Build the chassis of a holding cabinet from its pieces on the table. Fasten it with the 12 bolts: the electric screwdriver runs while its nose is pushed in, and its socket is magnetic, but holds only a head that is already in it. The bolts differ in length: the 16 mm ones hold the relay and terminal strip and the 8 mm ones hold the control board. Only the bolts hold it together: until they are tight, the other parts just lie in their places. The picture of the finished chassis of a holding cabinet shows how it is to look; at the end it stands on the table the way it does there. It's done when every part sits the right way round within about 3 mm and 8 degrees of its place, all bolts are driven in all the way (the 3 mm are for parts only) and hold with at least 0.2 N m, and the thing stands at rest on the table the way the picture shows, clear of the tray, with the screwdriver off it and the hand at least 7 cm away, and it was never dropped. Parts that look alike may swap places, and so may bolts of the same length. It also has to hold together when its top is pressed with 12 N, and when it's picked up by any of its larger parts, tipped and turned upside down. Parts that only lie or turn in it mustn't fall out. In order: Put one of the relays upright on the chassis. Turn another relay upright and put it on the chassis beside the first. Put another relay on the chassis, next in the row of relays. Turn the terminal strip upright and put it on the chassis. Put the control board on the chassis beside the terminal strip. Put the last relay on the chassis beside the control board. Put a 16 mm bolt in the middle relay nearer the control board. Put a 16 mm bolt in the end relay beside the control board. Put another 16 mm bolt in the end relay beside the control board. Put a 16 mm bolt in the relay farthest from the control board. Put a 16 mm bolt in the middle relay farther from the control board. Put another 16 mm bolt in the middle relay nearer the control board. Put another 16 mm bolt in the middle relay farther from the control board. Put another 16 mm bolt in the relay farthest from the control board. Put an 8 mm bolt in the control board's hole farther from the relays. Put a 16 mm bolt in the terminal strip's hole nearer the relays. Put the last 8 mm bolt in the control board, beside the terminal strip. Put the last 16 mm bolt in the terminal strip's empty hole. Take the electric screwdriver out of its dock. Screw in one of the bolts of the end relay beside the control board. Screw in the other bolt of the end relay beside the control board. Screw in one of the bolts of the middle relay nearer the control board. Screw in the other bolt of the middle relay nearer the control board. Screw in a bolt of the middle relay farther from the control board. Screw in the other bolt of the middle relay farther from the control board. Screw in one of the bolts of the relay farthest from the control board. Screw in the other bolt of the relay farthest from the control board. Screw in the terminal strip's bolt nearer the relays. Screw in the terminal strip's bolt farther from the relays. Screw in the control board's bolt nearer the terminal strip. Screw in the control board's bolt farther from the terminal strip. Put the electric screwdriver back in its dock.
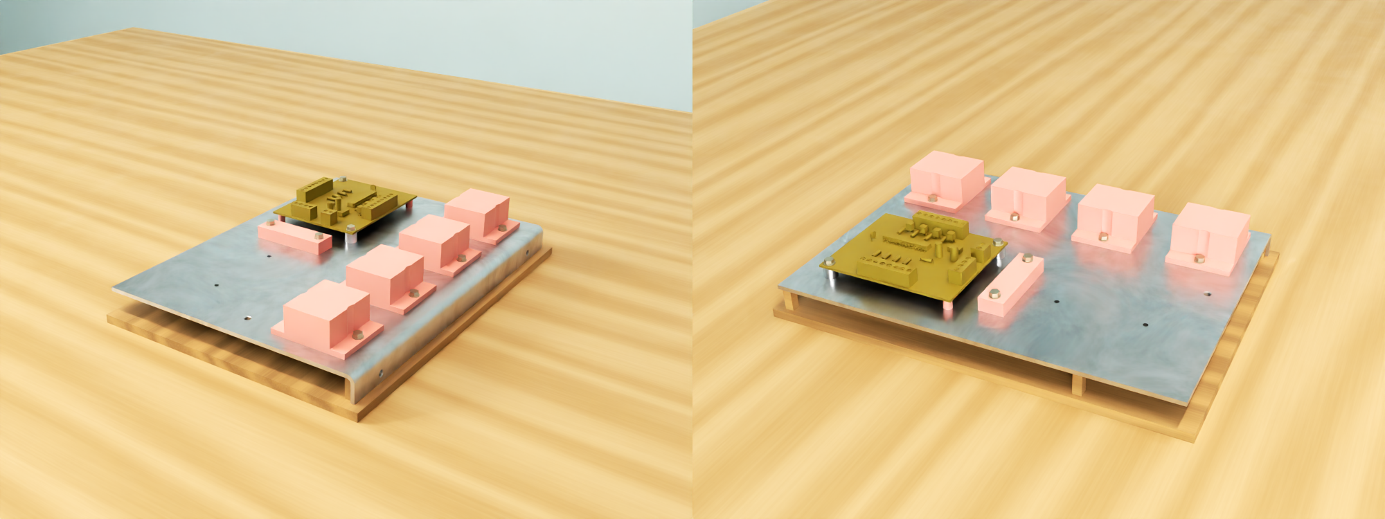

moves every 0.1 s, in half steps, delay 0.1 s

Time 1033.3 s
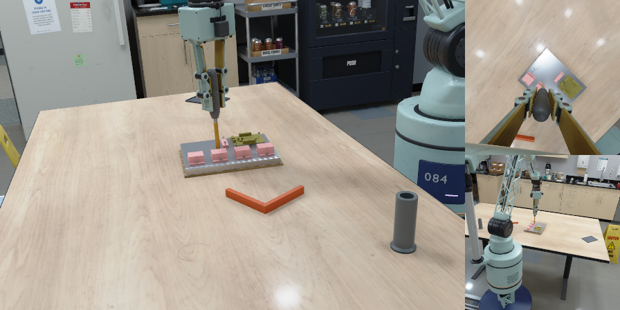C522 R482592573499600499572501570031e567426579

R500470500
R500480496
R502490489
R503498476500502500500
R507498462500504500500
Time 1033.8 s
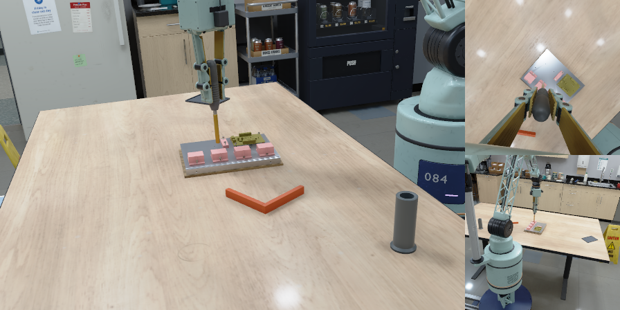C522 R483586571500600499572501570031e570424579

R510502454
R510508454500502500500
R507514467498502499500
R505514484
R502510497
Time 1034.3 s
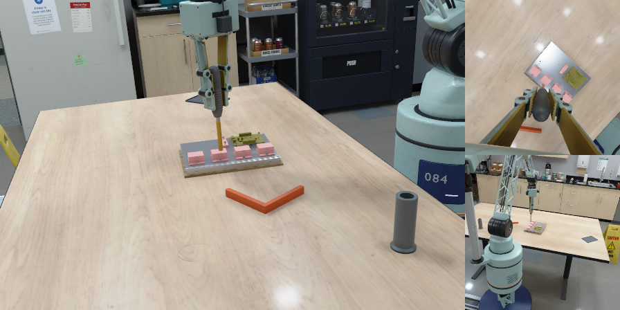C522 R485589561500600500573500568031e570424574

hold
hold
hold
hold
hold
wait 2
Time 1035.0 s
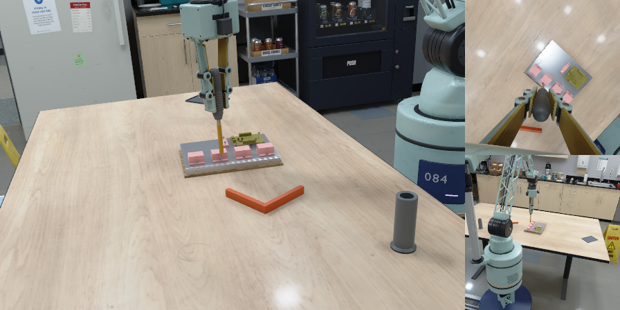C522 R485590561500600499573501568031e570425574

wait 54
R500500500
R496502502
R493506503
R493510503
R499512502
R501510503
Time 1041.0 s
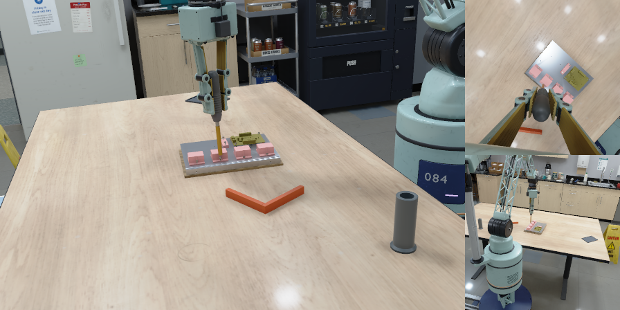C522 R484592562500600499573501568031e567426574

R502508501
R500506500
hold
R500502500
hold
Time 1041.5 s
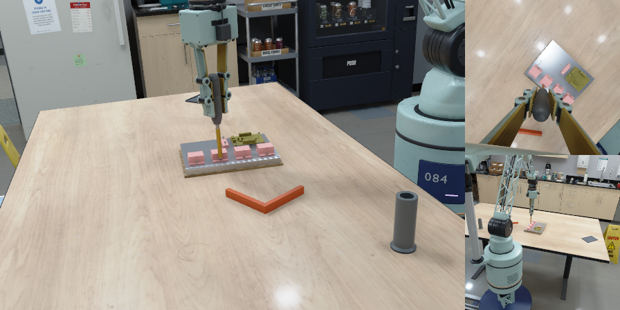C522 R484593562500600499573501568031e567426574

hold
hold
hold
hold
hold
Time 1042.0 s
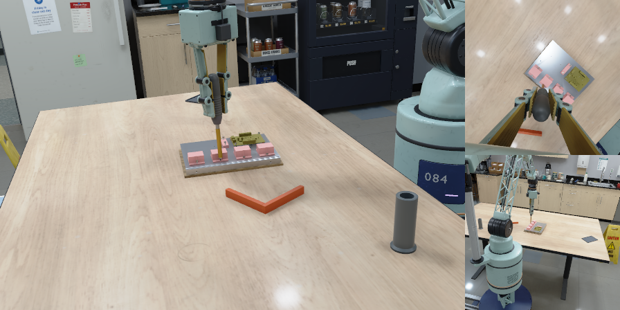C522 R484593562500600499573501568031e567426574

hold
hold
hold
R502506501
R502508501
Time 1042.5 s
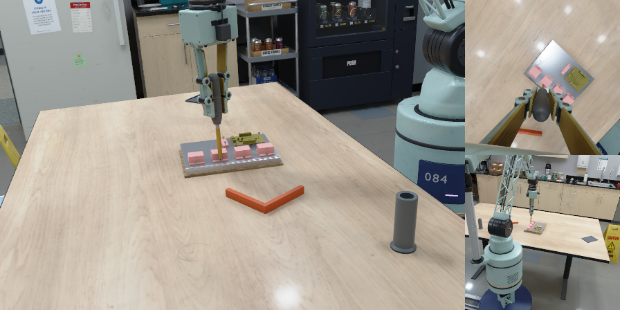C522 R484593562500600499573501568031e567426574

R500510500
R500508500
R500510500
hold
R502510501
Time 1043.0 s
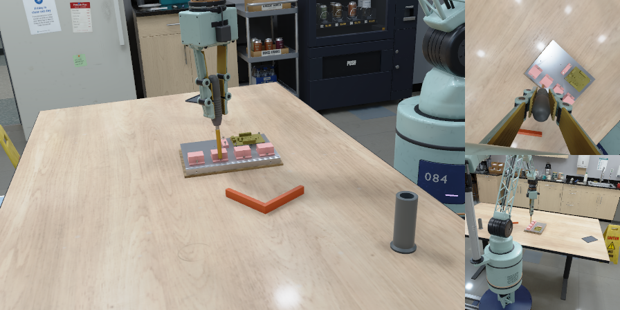C522 R484594562500600499573501568031e566426574

R502508501
R500510500
R500510500
hold
R502510501
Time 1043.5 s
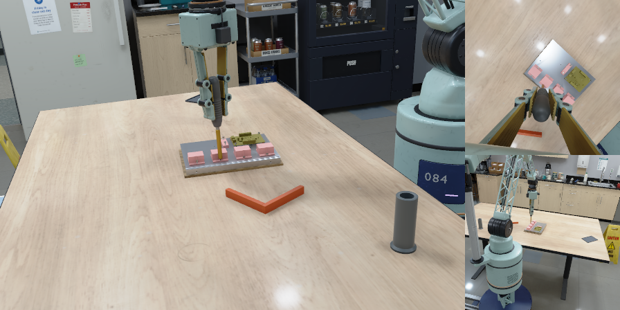C522 R484595562500600499573501568031e566427573

hold
R500510500
hold
R500510500
hold
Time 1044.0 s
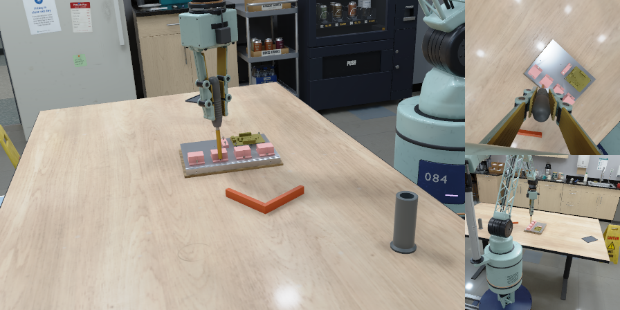C522 R484595562500600499573501568031e565427574

R502510501
hold
hold
R500510500
hold
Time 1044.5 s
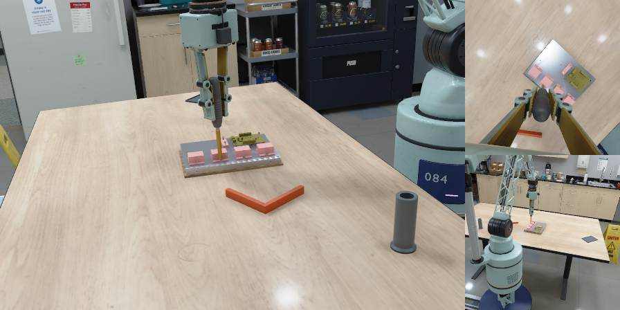C522 R484595562500600499573501568031e566427574

R500512500
hold
hold
hold
hold
